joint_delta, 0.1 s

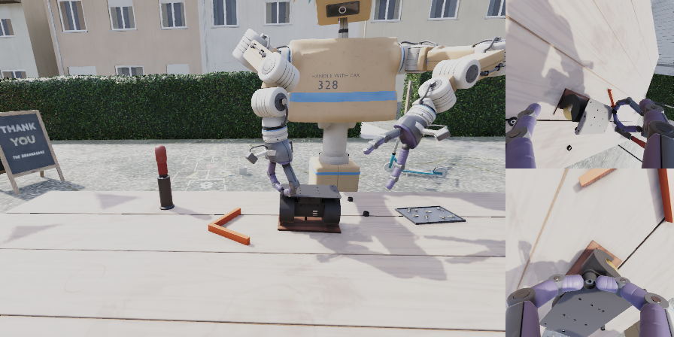R joints 96 14 -129 51 -58 36 -75, 501 -244 105, -7 15 -99, -87 -50 -1, 14, tips 0 -15 130, 0 15 131. L joints 87 19 -101 84 -32 -3 -85, 514 -14 178, 32 -63 -70, 39 -59 71, 126, tips 0 75 146, 0 -74 147. Torso joints 511. Base. Camera 1150 -287 366, -96 -6 -28, -5 100 -2

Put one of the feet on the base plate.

R496499500497503499500497t500500500i500499499
